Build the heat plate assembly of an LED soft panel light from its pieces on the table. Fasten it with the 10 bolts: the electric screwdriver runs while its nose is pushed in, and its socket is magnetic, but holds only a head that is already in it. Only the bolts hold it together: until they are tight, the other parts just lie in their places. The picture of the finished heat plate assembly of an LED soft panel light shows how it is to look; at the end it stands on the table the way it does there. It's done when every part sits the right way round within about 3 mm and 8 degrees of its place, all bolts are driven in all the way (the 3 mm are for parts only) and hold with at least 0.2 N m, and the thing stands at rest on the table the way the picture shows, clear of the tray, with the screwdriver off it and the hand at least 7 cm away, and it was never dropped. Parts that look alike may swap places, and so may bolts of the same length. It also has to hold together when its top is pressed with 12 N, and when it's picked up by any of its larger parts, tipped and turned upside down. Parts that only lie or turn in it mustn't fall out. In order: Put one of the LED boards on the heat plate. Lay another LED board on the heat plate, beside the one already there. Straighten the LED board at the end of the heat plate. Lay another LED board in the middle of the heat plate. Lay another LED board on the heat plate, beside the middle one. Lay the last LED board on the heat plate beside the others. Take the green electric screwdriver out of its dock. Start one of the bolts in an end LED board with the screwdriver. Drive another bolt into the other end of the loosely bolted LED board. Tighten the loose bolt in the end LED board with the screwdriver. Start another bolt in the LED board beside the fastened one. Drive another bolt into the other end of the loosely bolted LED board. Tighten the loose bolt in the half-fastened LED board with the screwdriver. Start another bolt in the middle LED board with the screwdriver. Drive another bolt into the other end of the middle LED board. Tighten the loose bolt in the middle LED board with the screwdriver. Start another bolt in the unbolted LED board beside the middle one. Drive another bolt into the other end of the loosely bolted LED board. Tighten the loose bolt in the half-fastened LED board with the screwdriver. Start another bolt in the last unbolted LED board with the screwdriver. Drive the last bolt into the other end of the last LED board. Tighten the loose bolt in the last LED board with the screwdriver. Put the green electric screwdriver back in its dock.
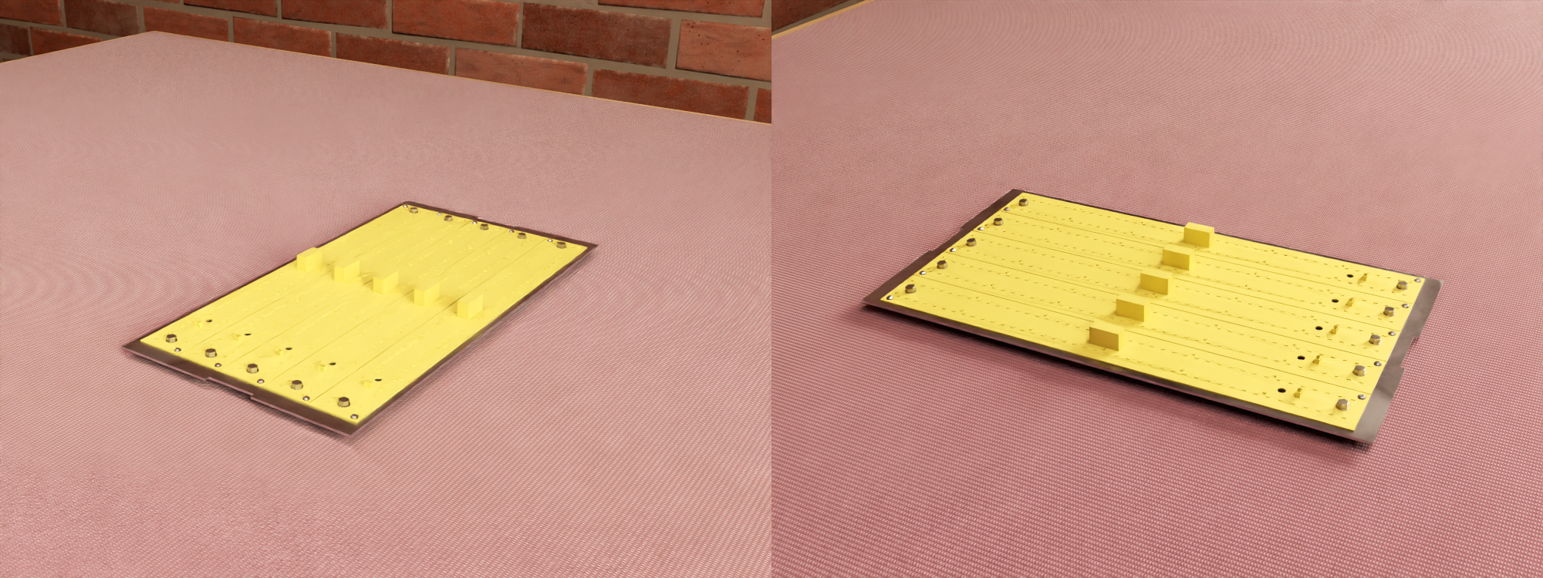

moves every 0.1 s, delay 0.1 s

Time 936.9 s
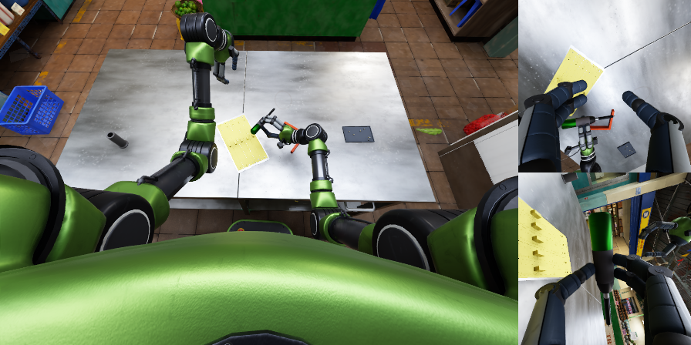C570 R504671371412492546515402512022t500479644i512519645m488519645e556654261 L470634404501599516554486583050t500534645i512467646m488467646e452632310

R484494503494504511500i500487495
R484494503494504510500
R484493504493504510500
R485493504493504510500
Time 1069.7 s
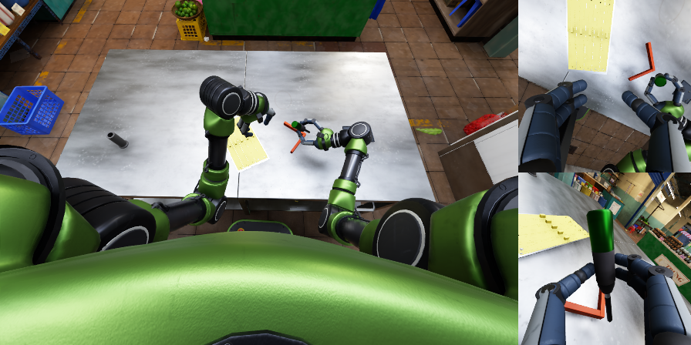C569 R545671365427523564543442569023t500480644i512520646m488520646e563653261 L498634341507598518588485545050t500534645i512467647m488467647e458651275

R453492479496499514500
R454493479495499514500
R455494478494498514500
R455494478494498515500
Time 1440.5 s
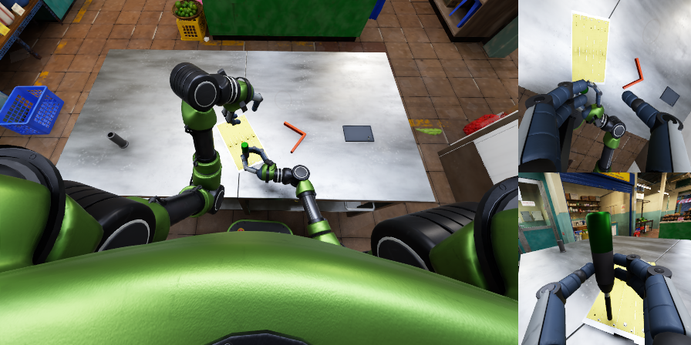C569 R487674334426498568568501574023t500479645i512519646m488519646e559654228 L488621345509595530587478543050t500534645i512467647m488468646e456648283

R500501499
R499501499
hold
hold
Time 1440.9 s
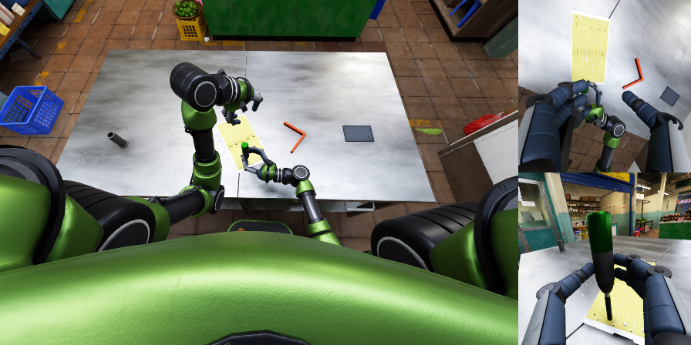C569 R487674335426498568568501574023t500479645i512519646m488519646e559654228 L488621345509595530587478543050t500534645i512467647m488468646e456648283

R500501499
hold
hold
hold
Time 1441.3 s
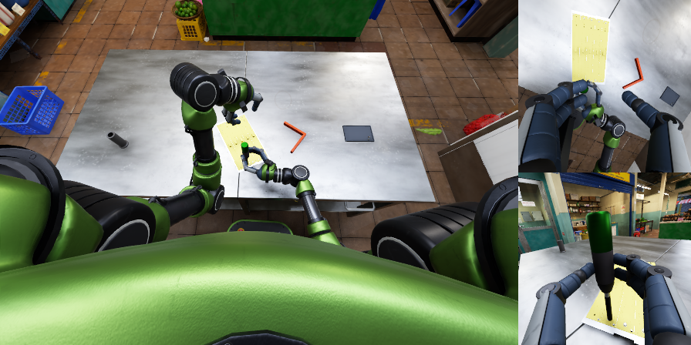C569 R487674335426498568568501574023t500479645i512519646m488519646e559654228 L488621345509595530587478543050t500534645i512467647m488468646e456648283

hold
hold
hold
hold
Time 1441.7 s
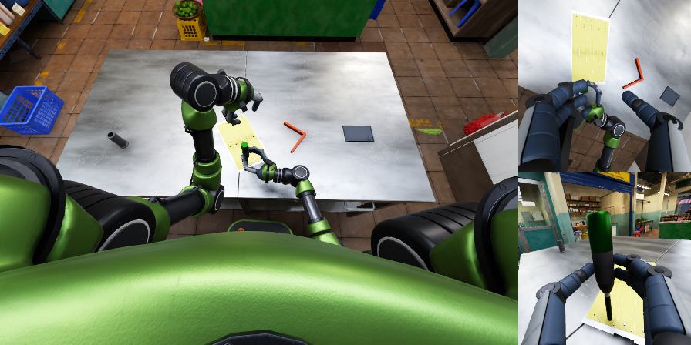C569 R487674335426498568568501574023t500479645i512519646m488519646e559654228 L488621345509595530587478543050t500534645i512467647m488468646e456648283

hold
hold
hold
hold
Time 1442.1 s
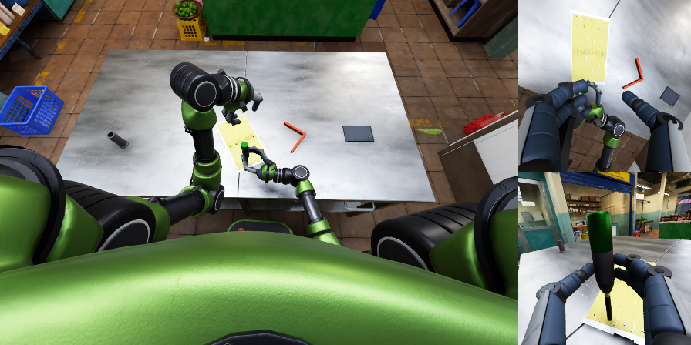C569 R487674335426498568568501574023t500479645i512519646m488519646e559654229 L488621345509595530587478543050t500534645i512467647m488468646e456648283

hold
hold
hold
hold
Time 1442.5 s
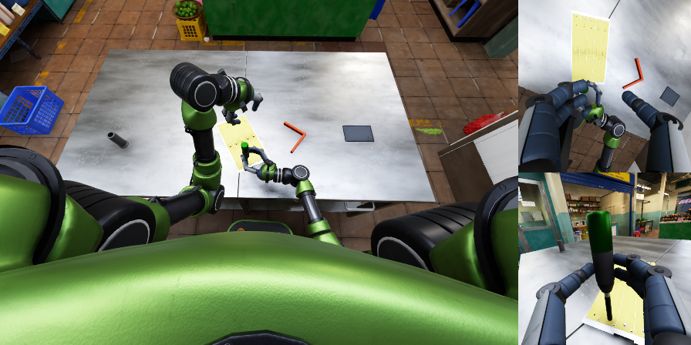C569 R487674335426498568568501574023t500479645i512519646m488519646e559654229 L488621345509595530587478543050t500534645i512467647m488468646e456648283

hold
hold
hold
hold
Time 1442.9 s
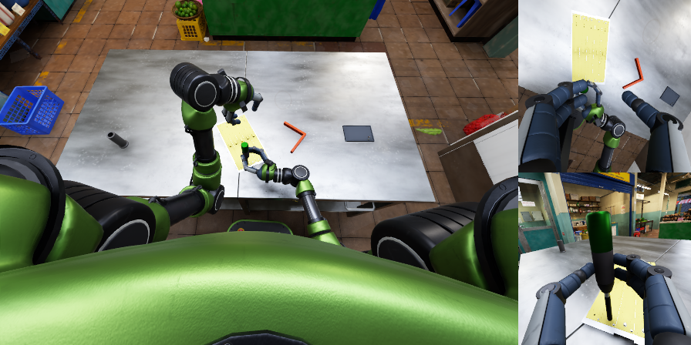C569 R487674335426498568568501574023t500479645i512519646m488519646e559654228 L488621345509595530587478543050t500534645i512467647m488468646e456648283

hold
hold
hold
hold
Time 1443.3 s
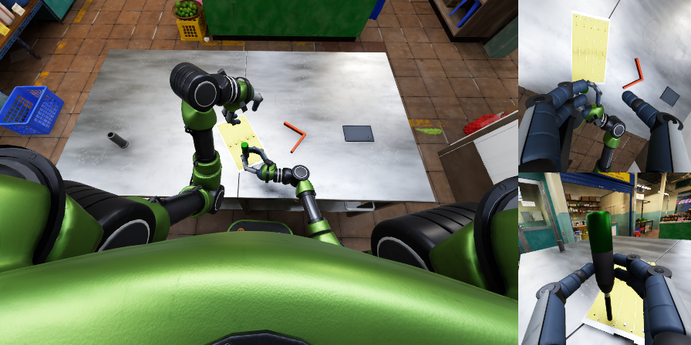C569 R487674335426498568568501574023t500479645i512519646m488519646e559654228 L488621345509595530587478543050t500534645i512467647m488468646e456648283

R500500499
R500498499
R500497499
R500495499
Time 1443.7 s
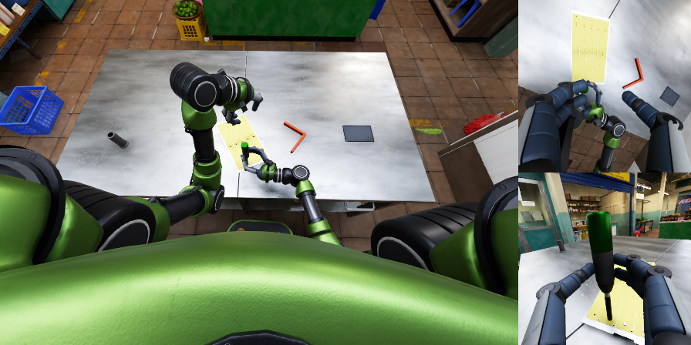C569 R487674335426498568568501574023t500479645i512519646m488519646e559654228 L488621345509595530587478543050t500534645i512467647m488468646e456648283

hold
hold
hold
hold
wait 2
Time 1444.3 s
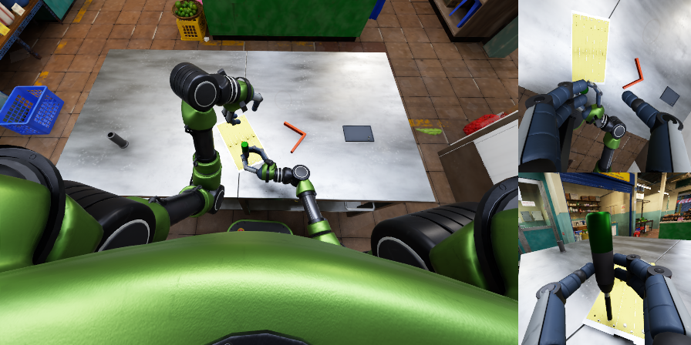C569 R487673335426498568568501574023t500479645i512519646m488519646e559654228 L488621345509595530587478543050t500534645i512467647m488468646e456648283

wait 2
R499499499
R498499498
hold
R498500498
R499501499
hold
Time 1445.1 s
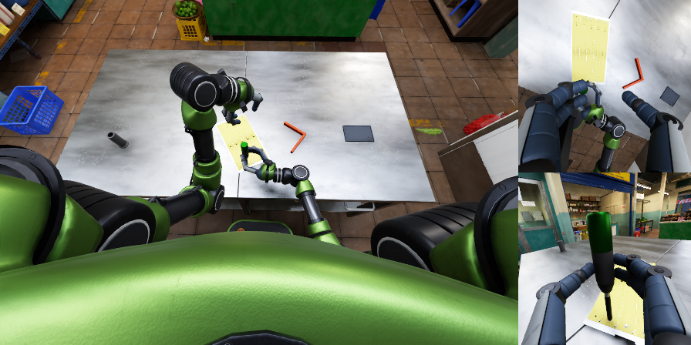C569 R487673334426498568568501574023t500479645i512519646m488519646e559654228 L488621345509595530587478543050t500534645i512467647m488468646e456648283

R500502499
R500502499
R500502499
R500501499
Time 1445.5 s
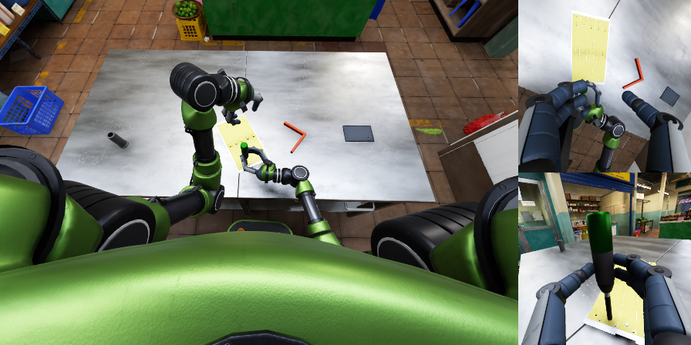C569 R487674334426498568568501574023t500479645i512519646m488519646e559654228 L488621345509595530587478543050t500534645i512467647m488468646e456648283

R500501499
hold
hold
hold
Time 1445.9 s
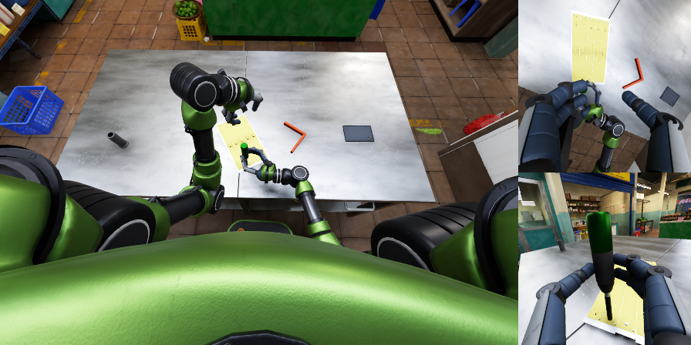C569 R487674334426498568568501574023t500479645i512519646m488519646e559654228 L488621345509595530587478543050t500534645i512467647m488468646e456648283

hold
hold
hold
hold
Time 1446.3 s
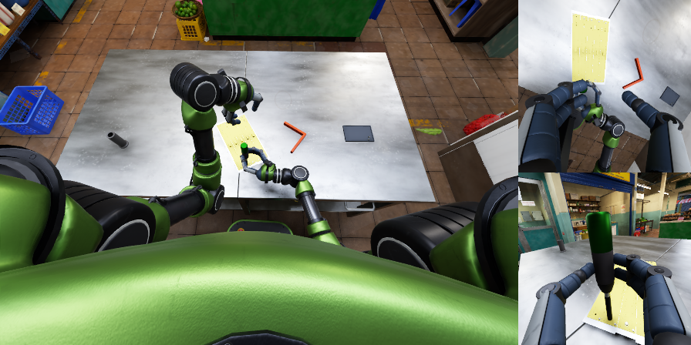C569 R487674334426498568568501574023t500479645i512519646m488519646e559654228 L488621345509595530587478543050t500534645i512467647m488468646e456648283

hold
hold
hold
hold
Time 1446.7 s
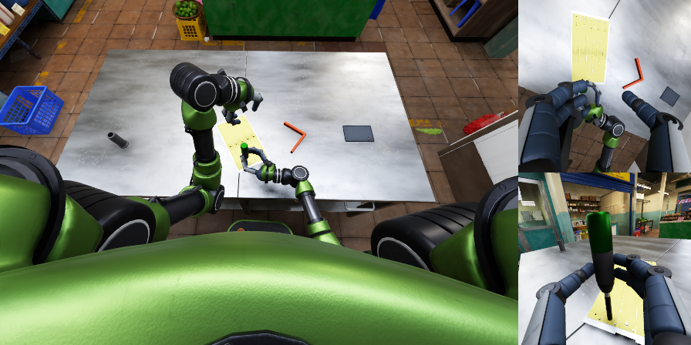C569 R487674334426498568568501574023t500479645i512519646m488519646e559654228 L488621345509595530587478543050t500534645i512467647m488468646e456648283

hold
hold
hold
hold
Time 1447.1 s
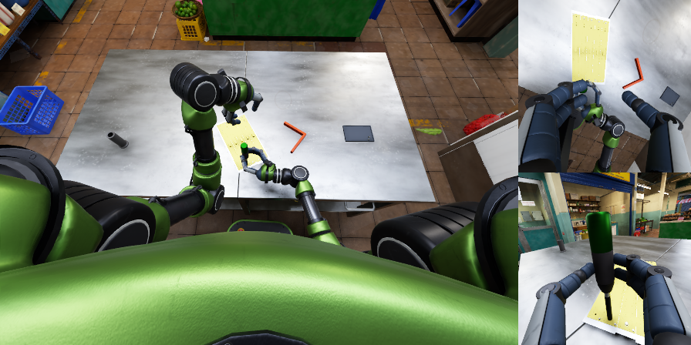C569 R487674334426498568568501574023t500479645i512519646m488519646e559654228 L488621345509595530587478543050t500534645i512467647m488468646e456648283

hold
hold
hold
hold
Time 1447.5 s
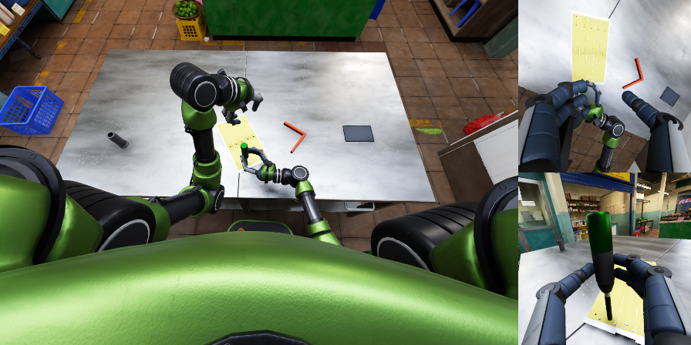C569 R487674334426498568568501574023t500479645i512519646m488519646e559654228 L488621345509595530587478543050t500534645i512467647m488468646e456648283

hold
hold
hold
hold
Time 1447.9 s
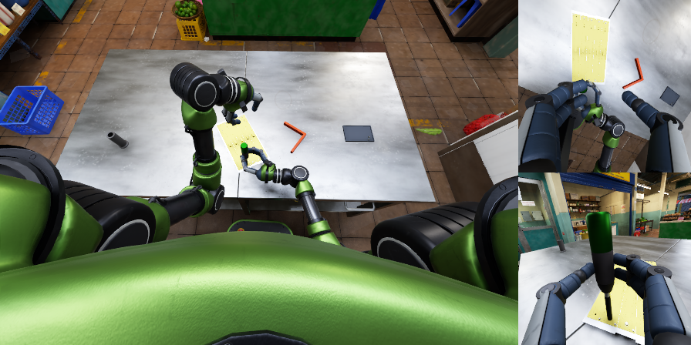C569 R487674334426498568568501574023t500479645i512519646m488519646e559654228 L488621345509595530587478543050t500534645i512467647m488468646e456648283

hold
hold
hold
hold
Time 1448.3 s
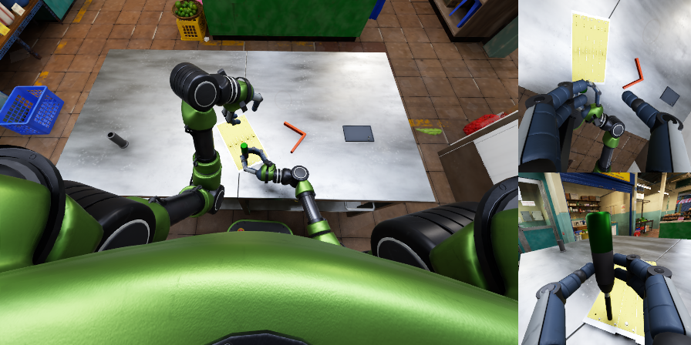C569 R487674334426498568568501574023t500479645i512519646m488519646e559654228 L488621345509595530587478543050t500534645i512467647m488468646e456648283

L500503498499500501500
L499511496496500501500
L498522492493500502500
L497534488489500503500
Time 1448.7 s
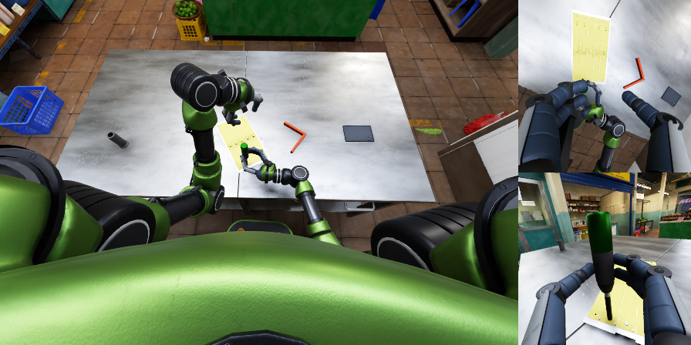C569 R487674334426498568568501574023t500479645i512519646m488519646e559654228 L488622345509595529588478543050t500534645i512467647m488468646e456649282

L496543485486501505500
L495548483484501505500
L494550484484500505500
L494548486487500504500
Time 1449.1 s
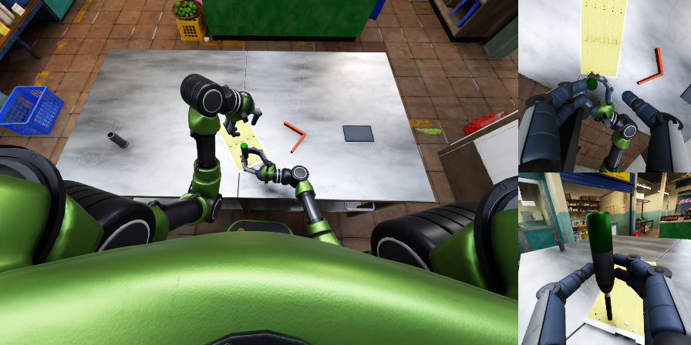C569 R487674334426498568568501574023t500479645i512519646m488519646e559654228 L487636340504599514589490545050t500534645i512467647m488468646e454651275

L496545489491500503500
L497539493495500502500
L498533496
L499526498
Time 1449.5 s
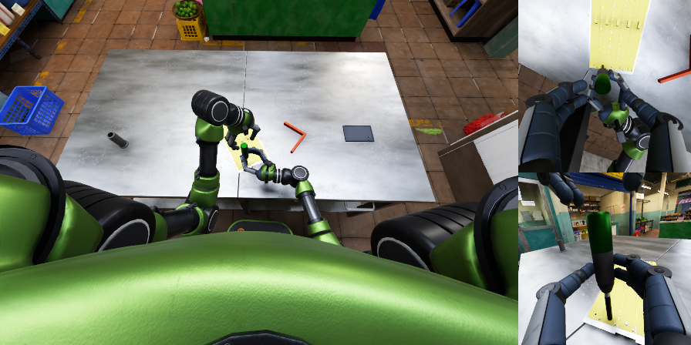C569 R487674334426498568568501574023t500479645i512519646m488519646e559654228 L485652336500600501589499546050t500534645i512467647m488468646e451654266

L499519499500500500500
hold
L500504499
hold
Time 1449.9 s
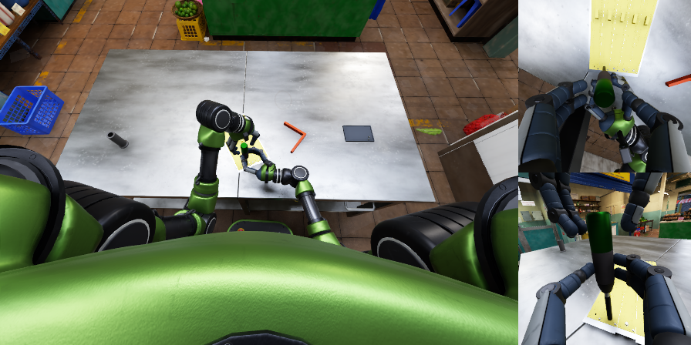C569 R487674334426498568568501574023t500479645i512519646m488519646e559654228 L485659336500600500589500546050t500534645i512467647m488468646e450655261

Ri500482493 Lt500499500i500501500m500501500
L500499499t500490498i500508499m500508499
Lt500479494i500516496m500516496
Lt500473491i500522494m500521494
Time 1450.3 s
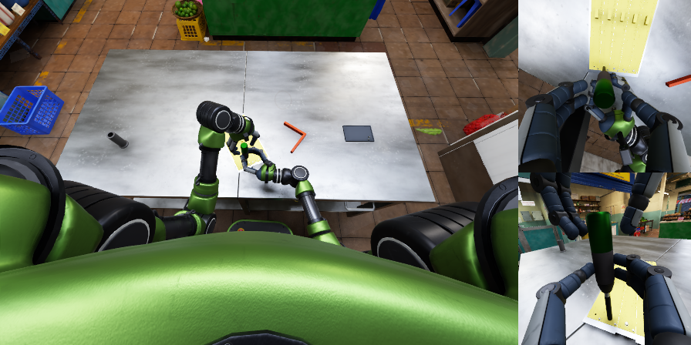C569 R487674334426498568568501574023t500479645i512519646m488519646e559654228 L485659336500600500589500546045t500531645i512469646m488470646e449655261

Lt500480493i500518495m500517495
Ri500483493 Lt500478491i500518495m500517495
Lt500478490i500518494m500518495
Lt500475488i500521492m500520493
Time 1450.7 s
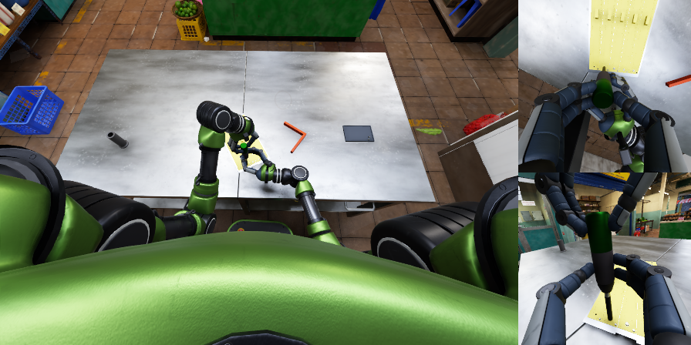C569 R487674334426498568568501574023t500479645i512519646m488519646e559654228 L485659336500600500589500546020t500518642i512481644m488481644e450655261

Lm500520493
Li500521492
hold
hold
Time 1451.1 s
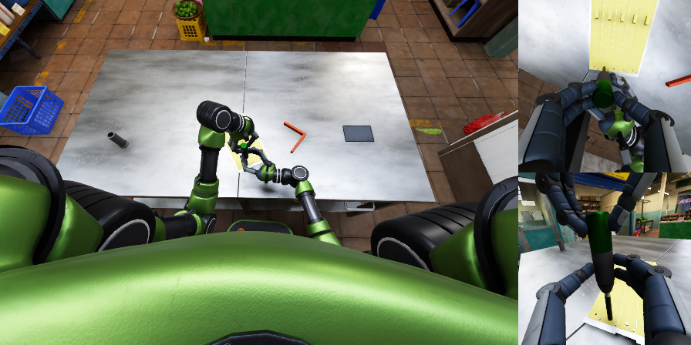C569 R487674334426498568568501574023t500479645i512519646m488519646e559654228 L485659336500600500589500546019t500518642i512481644m488482644e450655261

Lm500520492
Lt500474488
L500500499
R501501499 L500502500
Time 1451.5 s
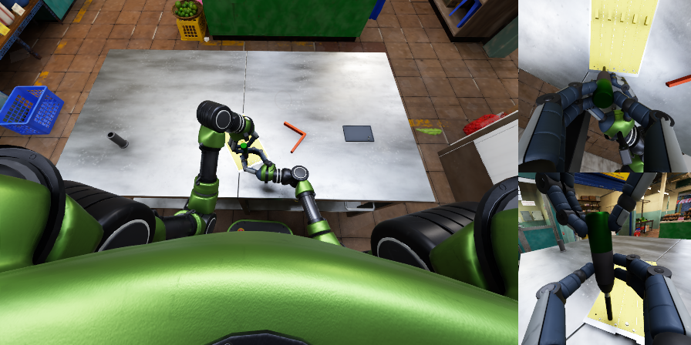C569 R487674334426498568568501574023t500479645i512519646m488519646e559654228 L485659336500600500589500546019t500518642i512481644m488482644e450655261

R501503500 L500503500
R501504500 L500505500
R500505499 L500505500
hold
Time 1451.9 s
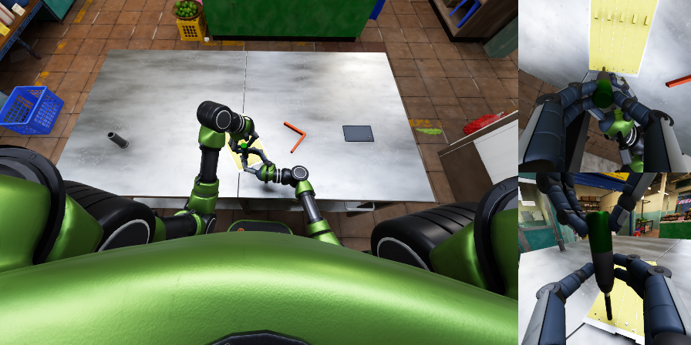C569 R487675335426498568568501574023t500479645i512519646m488519646e559655229 L485660336500600500589500546019t500518642i512481645m488482644e450655261

L499503499
L499503499
hold
R501501499
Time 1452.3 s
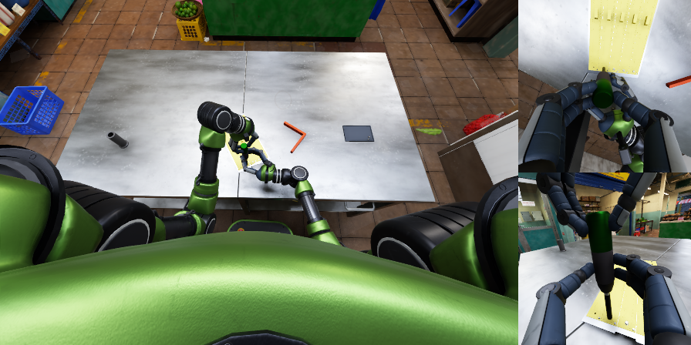C569 R487676335426498568568501574023t500479645i512519646m488519646e559655229 L485660336500600500589500546019t500518642i512481645m488482644e449655261

L499503499
hold
L499503499
R500501499
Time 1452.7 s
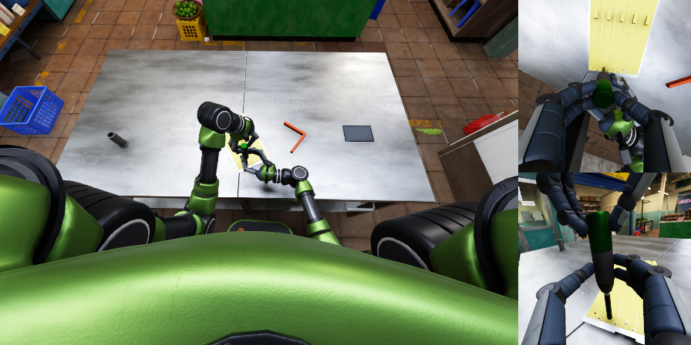C569 R487676335426498568568501574023t500479645i512519646m488519646e559655229 L485661336500600500589500546019t500518642i512481645m488482644e449655261

R500502499 L499503499
hold
L500504499
hold
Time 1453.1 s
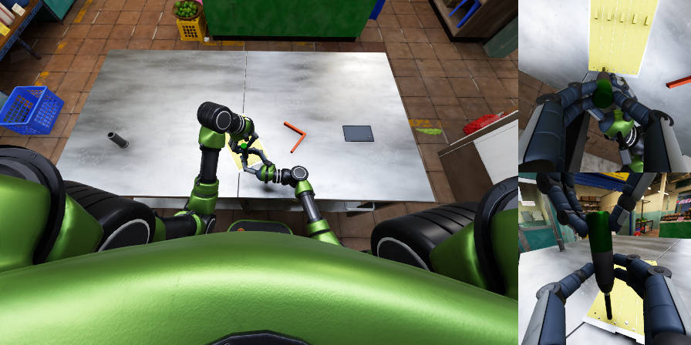C569 R487676335426498568568501574023t500479645i512519646m488519646e559655229 L485661336500600500589500546019t500518642i512481645m488482644e449655261

R500502499
R500503499
R501503499 L499504500
Ri500482493
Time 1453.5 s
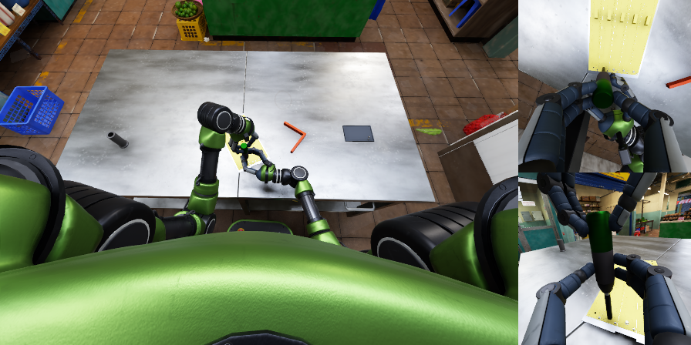C569 R487676335426497568568501574023t500479645i512519646m488519646e559655230 L485661336500600501589500546019t500518642i512481645m488482644e449655261

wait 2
L499503499
R501501499 L499502499
R501499499 L499501499
R501498499 L499500499
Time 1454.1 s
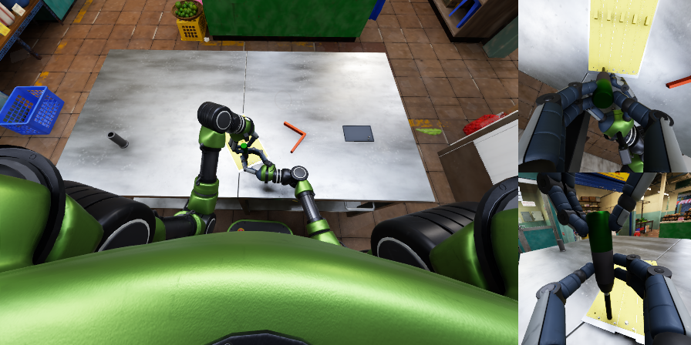C569 R487676335426497568568501574023t500479645i512519646m488519646e559655230 L485661337500600501589500546019t500518642i512481645m488482644e449655261

R501498499 L499499499
hold
hold
hold
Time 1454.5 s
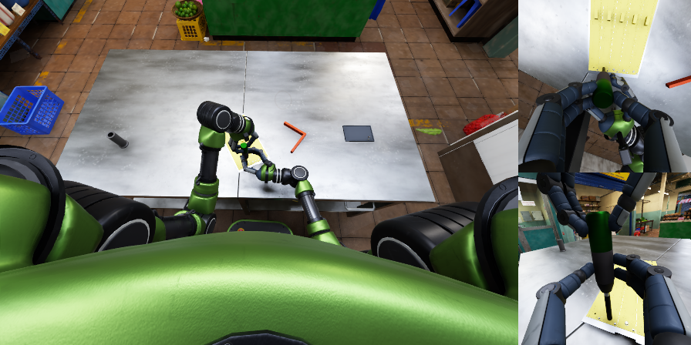C569 R487675335426498568568501574023t500479645i512519646m488519646e559655229 L485660336500600500589500546019t500518642i512481645m488482644e450655261

R501500499
hold
hold
hold
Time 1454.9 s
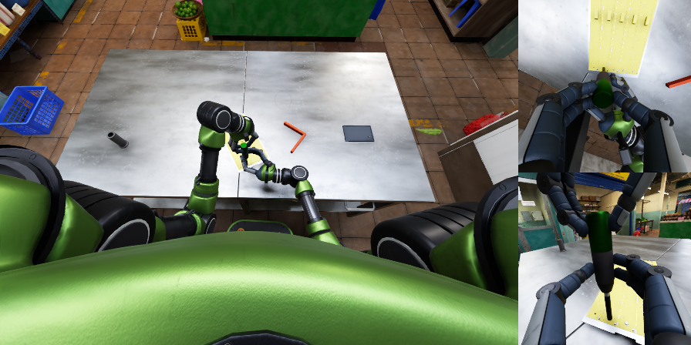C569 R487675335426498568568501574023t500479645i512519646m488519646e559655229 L485660336500600500589500546019t500518642i512481645m488482644e450655261

Rt500512496i500490497m500491497
Rt500501500i500499500m500499500
Rt500499500i500501500m500501500
Rt500498500i500503500m500503500
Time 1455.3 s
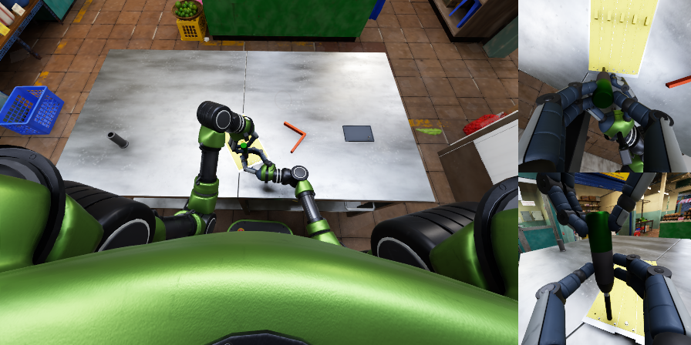C569 R487675335426498568568501574025t500477645i512519646m488519646e559655229 L485660336500600500589500546019t500518642i512481645m488482644e449655261

Rt500497500i500504500m500504500
Rt500494499i500508500m500508500
Rt500493499i500508500m500508500
Rt500496500
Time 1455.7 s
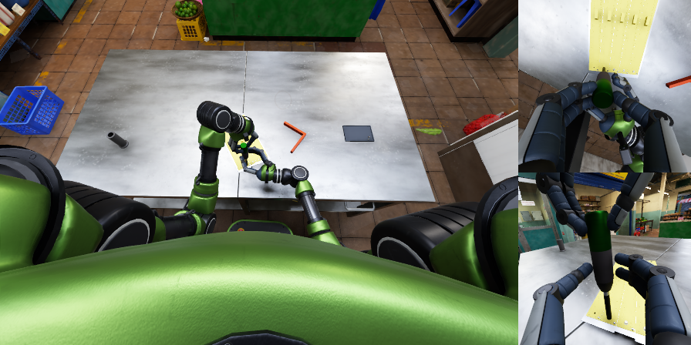C569 R487675335426498568568501574031t500474646i512522646m488523646e559655229 L485660336500600500589500546019t500518642i512481645m488482644e449655261

hold
hold
Lt500475488
hold
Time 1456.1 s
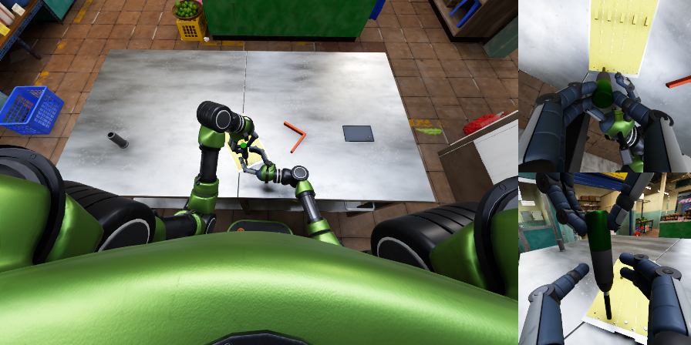C569 R487675335426498568568501574043t500469645i512529646m488529646e559655229 L485660336500600500589500546019t500518642i512481645m488482644e449655261

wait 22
Rt500502500i500499500m500499500
R499500500500500499500t500504499i500498500m500498500
R499500501499500497500t500511498i500492499m500492499
Rt500518495i500486497m500486497
R499499501t500497501i500501501m500501501
Rt500493502
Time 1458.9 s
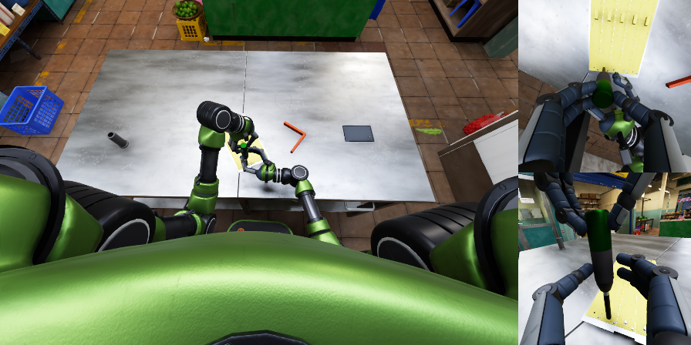C569 R486676335426500567567500574028t500477644i512522645m488522645e559655229 L485660336500600500589500546019t500518642i512481645m488482644e449655261

Rt500492502i500508502m500508502
Ri500503500m500503500
Rt500505500i500494500m500495500
Ri500494500
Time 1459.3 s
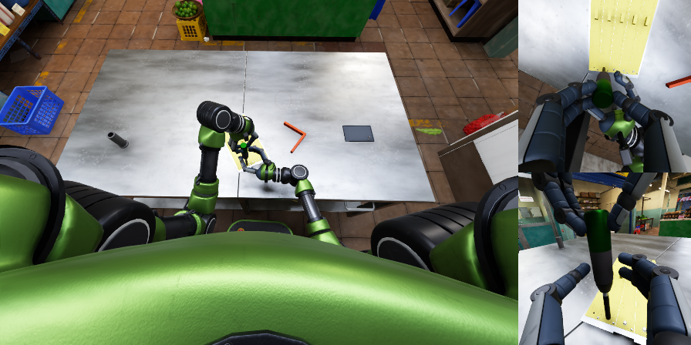C569 R486676335426500568568500574041t500470646i512528647m488528647e559655229 L485660336500600500589500546019t500518642i512481645m488482644e449655261

Rt500506500i500495500m500495500
Ri500494500m500495500
Rt500500499i500494500m500495500
Ri500494500m500495500
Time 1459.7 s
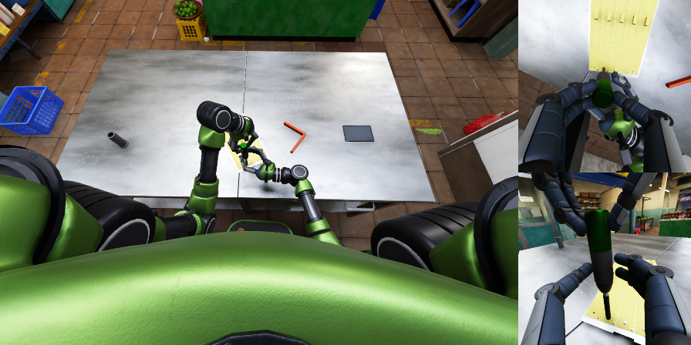C569 R486676335426500568568500574029t500475646i512521647m488522647e559655229 L485660336500600500589500546019t500518642i512481645m488482644e449655261

Ri500499500m500495500
Rm500498500
Rt500507498i500494498m500496498
Rt500516495i500487495m500489495
Rt500523492i500482493m500483493
Rt500522492i500482493
hold
hold
hold
hold
hold
hold
hold
hold
hold
hold
hold
hold
Lm500521492
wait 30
Lt500486494i500512496m500512496
Lt500499500i500501500m500501500
Rt500520492 Lt500501500i500499500m500499500
Lt500502500i500498500m500498500
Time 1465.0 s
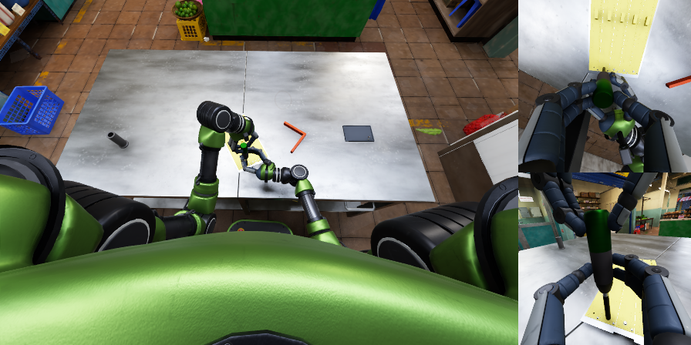C569 R486676335426500568568500574023t500477645i512517646m488517646e559655229 L485660336500600500589500546022t500519643i512480645m488481645e449655261

Rm500483493 Lt500503500i500497500m500497500
Lt500508501i500492501m500491501
Lt500513502i500489501m500488501
Lt500510502i500491501m500490501
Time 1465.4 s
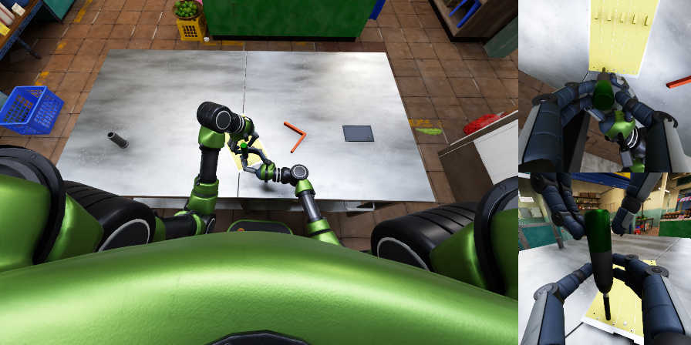C569 R486675335426500568568500574023t500477644i512517646m488517646e559655229 L485661336500600500589500546034t500525643i512475645m488475645e449655261

hold
Lt500502501m500498501
R502501501497500502500 L500495499
R507502506492500507500 L500484498
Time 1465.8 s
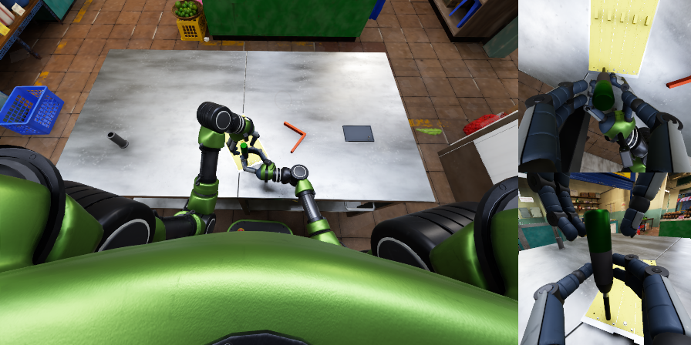C569 R486675335426500568568500574023t500477644i512517646m488517646e559655229 L485661336500600500589500546049t500533645i512468646m488467646e449655261

R512503512487500511500 L500469500502500500500
R515503515484500514500i500482493 L500454503505500498500
R517505517482500516500 L501445508509500497500
R517507516482500516500 L503440512514500496500
